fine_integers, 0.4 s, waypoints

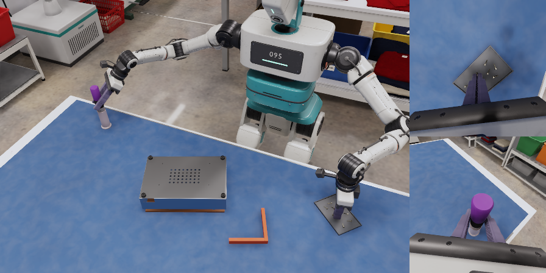R 453 -700 136, 53 -46 -71, -65 -76 0, 36. L 449 384 16, -1 5 -100, -97 -25 -1, 2. Base. Camera 1268 360 1111, -61 -38 -70, -49 87 -5
45290,-70039,13602,25113,-9370,10374,3634,44949,38363,1559,-24503,19073,566,192,0,0,0

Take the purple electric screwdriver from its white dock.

45254,-69981,13580,25130,-9364,10419,36,45140,38303,2457,-24390,19135,548,28,-8,10,-2
